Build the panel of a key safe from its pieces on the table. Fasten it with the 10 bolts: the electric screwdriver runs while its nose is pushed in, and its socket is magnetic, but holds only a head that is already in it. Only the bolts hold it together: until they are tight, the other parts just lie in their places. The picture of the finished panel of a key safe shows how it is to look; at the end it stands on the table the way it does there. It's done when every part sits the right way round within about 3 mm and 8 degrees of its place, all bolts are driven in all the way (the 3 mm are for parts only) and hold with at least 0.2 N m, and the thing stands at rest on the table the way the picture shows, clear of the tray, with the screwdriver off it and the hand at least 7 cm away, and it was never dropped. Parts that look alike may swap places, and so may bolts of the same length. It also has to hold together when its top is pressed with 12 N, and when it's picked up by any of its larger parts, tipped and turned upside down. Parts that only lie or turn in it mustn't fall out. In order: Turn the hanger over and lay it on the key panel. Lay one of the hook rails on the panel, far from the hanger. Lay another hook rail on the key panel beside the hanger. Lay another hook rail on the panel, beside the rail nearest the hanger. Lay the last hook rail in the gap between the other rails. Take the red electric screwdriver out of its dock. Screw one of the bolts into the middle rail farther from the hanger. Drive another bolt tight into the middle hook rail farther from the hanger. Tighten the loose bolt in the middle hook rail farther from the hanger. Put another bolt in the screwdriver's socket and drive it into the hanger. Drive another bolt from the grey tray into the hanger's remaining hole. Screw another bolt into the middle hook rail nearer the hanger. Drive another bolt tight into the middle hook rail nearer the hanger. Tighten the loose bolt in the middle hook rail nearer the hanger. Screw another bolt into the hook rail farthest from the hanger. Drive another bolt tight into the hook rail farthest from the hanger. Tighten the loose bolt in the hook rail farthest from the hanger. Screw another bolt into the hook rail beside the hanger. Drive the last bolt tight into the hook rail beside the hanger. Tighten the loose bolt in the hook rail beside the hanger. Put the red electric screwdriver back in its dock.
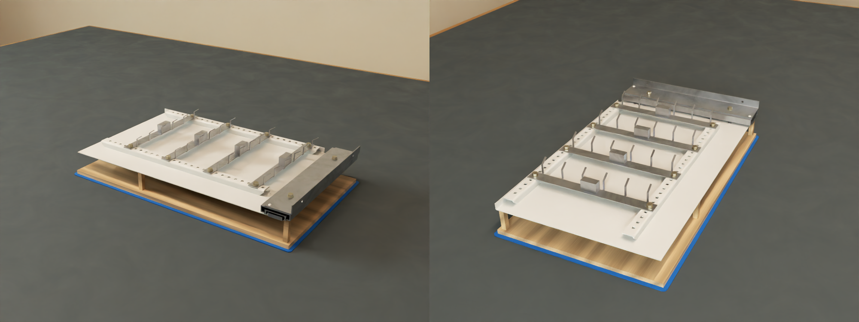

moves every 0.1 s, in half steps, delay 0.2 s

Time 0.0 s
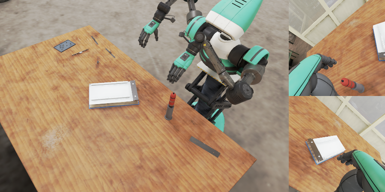C547 R520705557502600501425502434096t515488623i521606624m504606625r487607622l472604602e585658645 L554696474500600500576500565096t515512623i521394624m504394625r487393622l472396602e625689437

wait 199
Lm500501500
Li498500500m500515500r500508501l500502501
Li496500500m500547485r500538496l502520507
Li495500500m501556465r502563471l505552498
Li496500500m502544453r502555450l507563471
Lm502519463r502529450l505544452
Lr501506474l503516462
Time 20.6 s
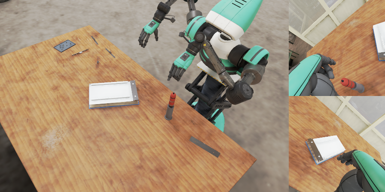C547 R520705557502600501425502434096t515488623i521606624m504606625r487607622l472604602e585658645 L554696474500600500576500565077t515512623i517394624m505446603r488445608l475432608e625689437

Lm501501494l500499482
Lr501500498
Ll500499497
hold
L500496500t500495501i500510501r500500498l500500498
L500488500t500489502i500516502e503484500
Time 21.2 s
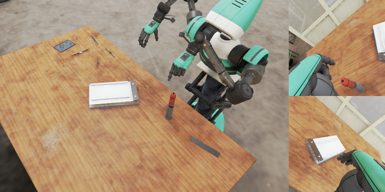C547 R520705557502600501425502434096t515488623i521606624m504606625r487607622l472604602e585658645 L554696474500600500576500565072t515512623i515395624m506456575r490460568l478461561e625689437

L507486493500498500500t500489501i500516501e513476493
L518494481500494500500t500487500i500513500e530474483
L532518461500490500500t500490500i500511500e553482469
L546542446500488500500t500489500i500512500e581482457
L554560438500486500500t500488500i500512500e598482455
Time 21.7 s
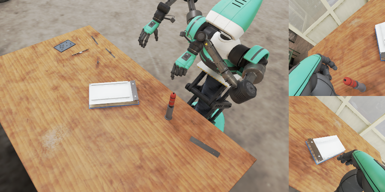C547 R520705558502600501425502434096t515488623i521606624m504606625r487607622l472604602e585658645 L556695471500600500574500567047t515498624i515414625m506456575r490460567l478461560e628686436

L556566437500484500500t500489500i500510500e600484464
L554562438500484500500t500490500i500505500
R501498501 L557560441501484499500t500491500i500503500e584518479
L559566443501484499500t500499499i500505499m500500499r500500499
L556564440500484500500t501490498i501514497m500500497r500500497l501500498
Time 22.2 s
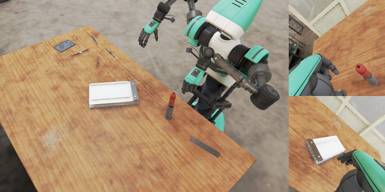C547 R520705557502600501425502434096t515488623i521606624m504606625r487607622l472604602e585658645 L569710456499600500565501576025t515482625i516428625m507456575r490460567l478461560e650683427

L553566440500482500500t501481495i502522493l501500497
L552568441500482500500t502478494i503520493m500500497r500500497
L553568442499484499500t499504502i499488503m500500502r500500502l500500502
L554566441499484499500r500500502l500500502
L557566438500484500500m500500502
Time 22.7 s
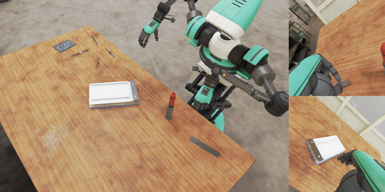C547 R521705557502600501425502434096t515488623i521606624m504606625r487607622l472604602e585658645 L583727441499600501553500585000t517462620i518450619m507456571r490460563l479461557e670691424

L556566437500484500500i499494501m500500501l500500501
L554566438500484500500
L554566441500484500500
L553564442500484500500
L556564442499484499500
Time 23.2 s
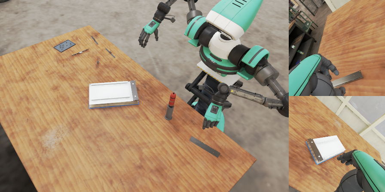C547 R521705557502600501425502434096t515488623i521606624m504606625r487607622l472604602e585658645 L597744425499600501541500591019t515477625i515430626m507456574r490460566l479461560e689696427

L551556447497484500500
L541544456499488501500
L526526473500492500500
L512512486500496500500
L503502497
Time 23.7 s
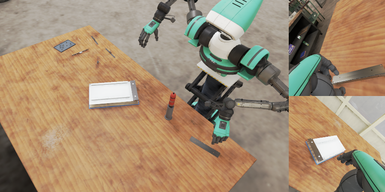C547 R521705557502600501425502434096t515488623i521606624m504606625r487607622l472604602e585658645 L608757413500600500530500595019t515477625i515430626m507456574r490460566l479461560e701697432

hold
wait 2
B499502497
B495509486
B489519471
B484528457
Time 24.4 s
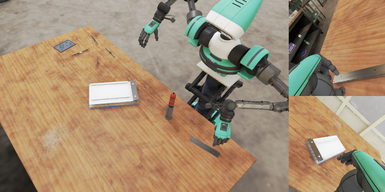C547 R521705558502600501425502434096t515488623i521606624m504606625r487607622l472604602e585658645 L609759412500600500529500596019t515477625i515430626m507456574r490460566l479461560e702697432

B480535447
B478541439
B477543436
B478541438
B480537444
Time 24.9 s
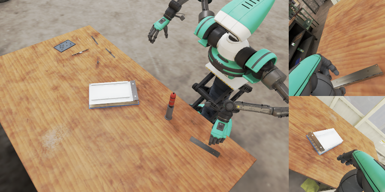C547 R539705570502600500416502446096t515488623i521606624m504606625r487607622l472604602e616658647 L604759413500600500543500590019t515477625i515430626m507456574r490460566l479461560e698697419

B483531453
B488522466
B493511482
hold
hold
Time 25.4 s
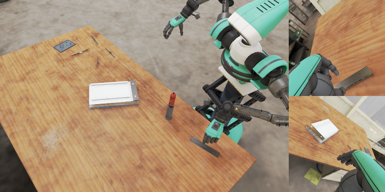C547 R563704581501600500407501462096t515488623i521606624m504606625r487607622l472604602e651658643 L599759414499600500558500581019t515477625i515430626m507456574r490460566l479461560e692697404

hold
hold
hold
hold
hold
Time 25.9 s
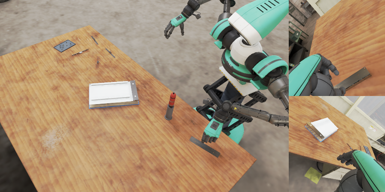C547 R563705582502600500407502463096t515488623i521606624m504606625r487607622l472604602e653658642 L598759415500600500559500581019t515477625i515430626m507456574r490460566l479461560e691697403

hold
hold
hold
hold
hold
hold
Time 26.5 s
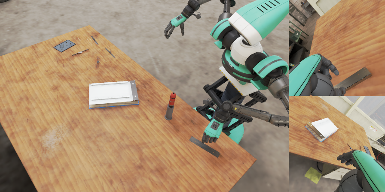C547 R563705582502600500407502463096t515488623i521606624m504606625r487607622l472604602e653658642 L598759415500600500559500581019t515477625i515430626m507456574r490460566l479461560e691697403

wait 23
L500502500
L504510496
L509524492
L513536491500502500500
L515542489
L512540492
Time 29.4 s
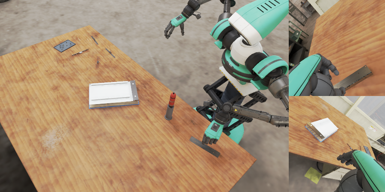C547 R563705582502600500407502463096t515488623i521606624m504606625r487607622l472604602e653658642 L598761414500600500559500581019t515477625i515430626m507456574r490460566l479461560e692697403

L506532495
L501522499
L499514499
L499508501
hold
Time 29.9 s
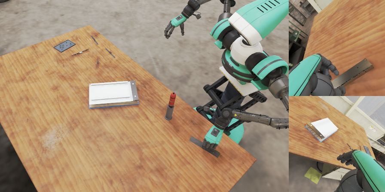C547 R563705582502600500407502463096t515488623i521606624m504606625r487607622l472604602e653658642 L601770412500600500560500580019t515477625i515430626m507456574r490460566l479461560e693698403

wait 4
L500502500
L500506500
L500508500
L500506500
L501506499
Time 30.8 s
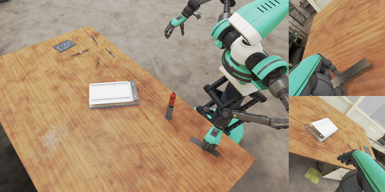C547 R563705582502600500407502463096t515488623i521606624m504606625r487607622l472604602e653658642 L600771412500600500560500580019t515477625i515430626m507456574r490460566l479461560e693699403

hold
hold
Lt501493500i500505500
L500506497
L499506496i500506500
L497506494t500493498i500504499
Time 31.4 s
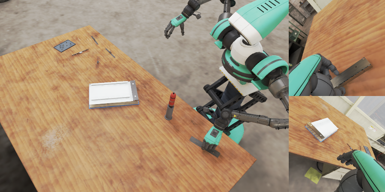C547 R563705582502600500407502463096t515488623i521606624m504606625r487607622l472604602e653658642 L600772412499600500560500580019t515477625i515430626m507456574r490460566l479461560e693699403

L497506494t501488497i501508498m500500497r500499498l500500498
Lt501488497r500500497
L500504497m500500497l501500497
Lm500500497r500500497
Lm500500497r500500497l501499498
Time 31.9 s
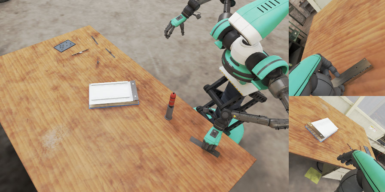C547 R563705582502600500407502463096t515488623i521606624m504606625r487607622l472604602e653658642 L600772412500600501560500580011t515472624i515437625m507456572r490460564l479461558e692699403

Lm500500497l500500498
Lm500500497r500499498l500500498
Lm500500497l500500498
Lr499499498
Lr499499498l500499499
L499504496507500493500l500499499
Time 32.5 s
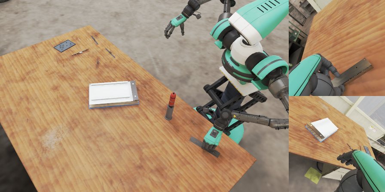C547 R563705582502600500407502463096t515488623i521606624m504606625r487607622l472604602e653658642 L600772412499600500560500580011t515472624i516437625m507456567r491459560l479460555e692699403

L496502493516500488500
L496502493523500484500
L496504493523500484500
L496506493522500482500
L496506493523500481500
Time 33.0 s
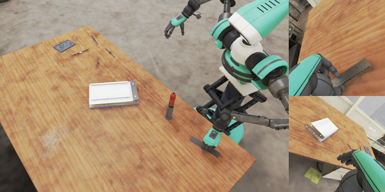C547 R563705582502600500407502463096t515488623i521606624m504606625r487607622l472604602e653658642 L600772411506599509560489580011t515472624i516437625m507456566r490458558l478459553e691699403

L496506493525500482500
L496506493525500482500
L496506493525500482500i501504499
L497508494523500481500
L497506494522500482500i500503499
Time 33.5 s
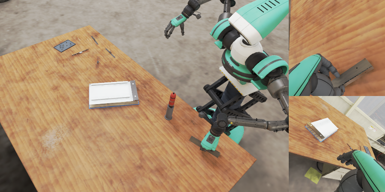C547 R563705582502600500407502463096t515488623i521606624m504606625r487607622l472604602e653658642 L599771410520594528556466575011t515473624i516438625m507456566r490458558l478459553e686699403

L497506494522500482500
L497506494525500482500
L496506493525502482500
L496506493525502482500
L497506494522500482500
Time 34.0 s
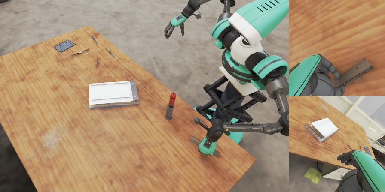C547 R563705582502600500407502463096t515488623i521606624m504606625r487607622l472604602e653658642 L598770409533583545549444566011t515473624i515438624m507456566r490458558l478459553e679701403

L497506494522500482500
L497506494522500482500
L497506494525500482500
L497506494523500484500i501504499
L499504496515500489500m500500499
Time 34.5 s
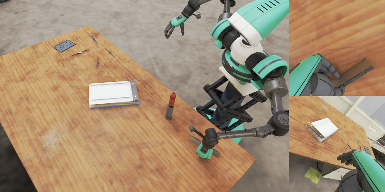C547 R563705582502600500407502463096t515488623i521606624m504606625r487607622l472604602e653658642 L598770408544567560540425553011t515473624i516439624m507456566r490458558l478459553e669704404

L501504499506500495500
Li500502500
hold
Le504560513
L500504500
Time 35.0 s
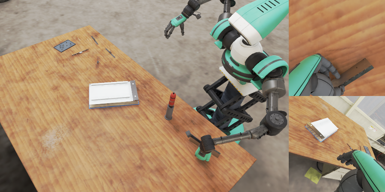C547 R563705582502600500407502463096t515488623i521606624m504606625r487607622l472604602e653658642 L597770408549556567534417545009t515472624i516440624m507456565r490458558l478459553e663706406

L502506496i500501500r500499499l500500499
L497506494t501493499
L493506490i500499500
L491506487r500500501l501500500
L491504484m499500501l501500501
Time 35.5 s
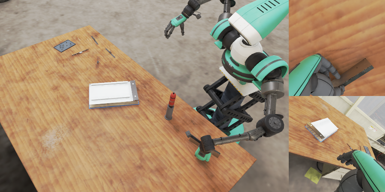C547 R563705582502600500407502463096t515488623i521606624m504606625r487607622l472604602e653658642 L597770408549556567534417545008t515472624i516441624m507456565r490458558l478459553e663713408

L501500501t501491498
hold
Lm500500501
hold
L499504499
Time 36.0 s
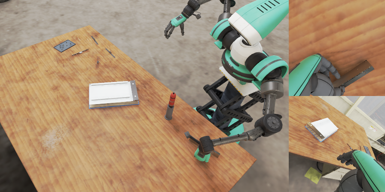C547 R563705582502600500407502463096t515488623i521606624m504606625r487607622l472604602e653658642 L596770406549556567533417544010t515473625i516440624m506456566r490458558l479459553e662714408

Li500499500
L499504496t501494499r500501501l500500501
L497506494i500499501m500500501
L495508491i500499501r500501502l500501501
L491506487t500494499m500500502l501501501
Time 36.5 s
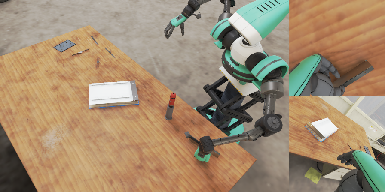C547 R563705582502600500407502463096t515488623i521606624m504606625r487607622l472604602e653658642 L596770406549556567534417545010t515473625i516440624m506456566r490458559l478459554e661714408

L489506485500500500500i499498500
L489504485m500500502r500500501l501500501
L491506487r500500501l500500501
L492506486
L491506484m500500501
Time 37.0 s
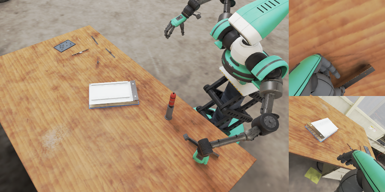C547 R563705582502600500407502463096t515488623i521606624m504606625r487607622l472604602e653658642 L593770403549555567534417544011t514474625i516440624m506456569r490459561l479460555e658714409

L489506485
L489504485i500497501r500500501
L488500484t501498500i500497501
L488492481
L484484480l500500501
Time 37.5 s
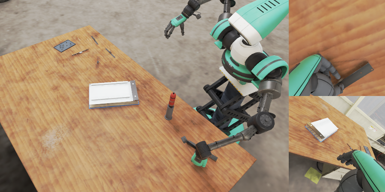C547 R563705582502600500407502463096t515488623i521606624m504606625r487607622l472604602e653658642 L591770400549556567534417544004t515468624i516442624m506456570r490459562l479460556e653713411

L484472480t500499500
L485462481i499500500
L492466486
Li500501500
Lt500499500
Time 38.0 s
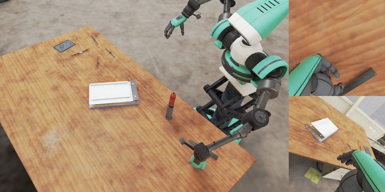C547 R563705582502600500407502463096t515488623i521606624m504606625r487607622l472604602e653658642 L587764395549556567534417544004t515466624i516439625m506456570r490459562l479460557e646710414

hold
hold
hold
Li500501500
hold
hold
Lt500499500
hold
hold
hold
Li500501500
hold
Lt500499500
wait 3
Li500501500
hold
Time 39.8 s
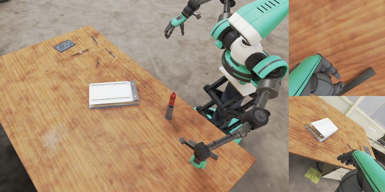C547 R563705582502600500407502463096t515488623i521606624m504606625r487607622l472604602e653658642 L587763394549556567534417544000t516464624i516442625m506456570r490459562l479460557e645709414

hold
Lt499499500
hold
Lt500499500
Li500501500
hold
Lt500499500
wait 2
Li500501500
Rm500498500 Lt500499500
Ri498500500m500481499r500489501l500498501
Ri496500500m500456485r500458494l502476507
Ri495500500m502444462r502436467l506446496 Li500501500
Ri496500500m502457456r503447447l507438468 Lt500499500
Rm502480467r502475452l504460454
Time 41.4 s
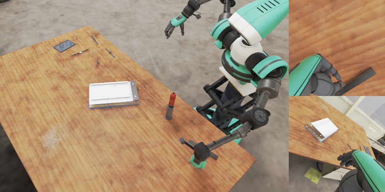C547 R563705582502600500407502463093t515488623i519606624m504586623r487592623l472599605e653658642 L587763394549556567534417544000t516461624i516444625m506456570r490459562l479460557e645709414

Rl502486464
Rm500498493r500500493
Rm500500495r500500498l501500497 Li500501500
Rl501500498 Lt500499500
Rr500500499l501500498
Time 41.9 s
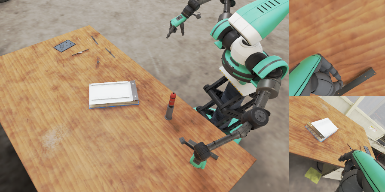C547 R563705582502600500407502463071t515488623i515605624m506543578r490540568l478538565e653658642 L587763394549556567534417544000t516460624i516445625m506456570r490459562l479460557e645709414

hold
Rl500500498 Li500501500
R497498497497500500500
R493498496494500500500e487514509
R489498494492500500500l500501499e478522515 Lt499498500
R486498491490500498500e473528517 Li500501500
